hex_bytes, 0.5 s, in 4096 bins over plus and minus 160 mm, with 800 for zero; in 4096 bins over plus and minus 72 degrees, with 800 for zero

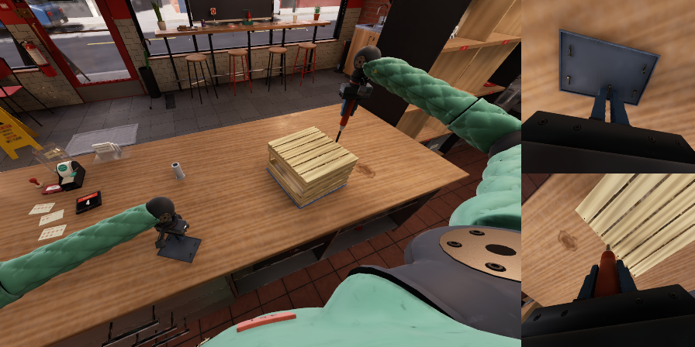R 384 413 767, 0 100 0, -100 0 -3, 30. L -335 743 342, 0 100 0, -98 0 20, 9. Base. Head -21 46. Camera 1525, 0 72 69, 100 0 0

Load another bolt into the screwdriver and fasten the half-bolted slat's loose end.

8007FF812800800800CFB7F57FC84B800800800E96800800800800800
